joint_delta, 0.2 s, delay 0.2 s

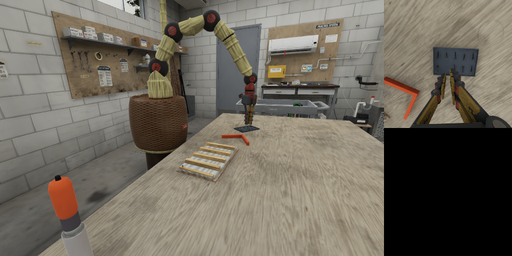R joints -21 29 37 83 -2 31 60, 575 209 826, 0 -1 -100, 61 80 -1, 11. Torso joints 261. Base. Camera 716 -966 1141, -41 86 -29, 91 42 -3

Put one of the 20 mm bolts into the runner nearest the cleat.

R486534499472512491490500 B500500500
